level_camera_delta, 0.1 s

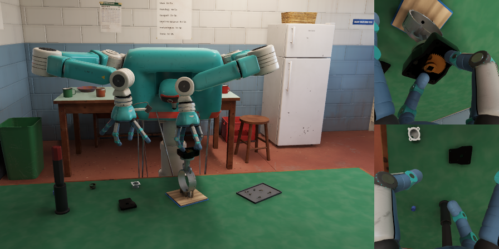R -215 368 1113, -1 100 1, -41 1 -91, 49, tips 0 -32 124, 96 0 109, 0 30 123, -96 0 109. L 13 394 1119, 8 97 -22, 93 1 38, 33, tips 0 23 123, 82 0 118, 0 -24 124, -89 0 115. Base. Camera 587, 0 27 96, 100 -1 0

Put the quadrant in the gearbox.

R503527487499481499533t500485500i500500500m500518500r500500500 L502481500500499500499t500501500i504500498m500502499r498500498 B500500500
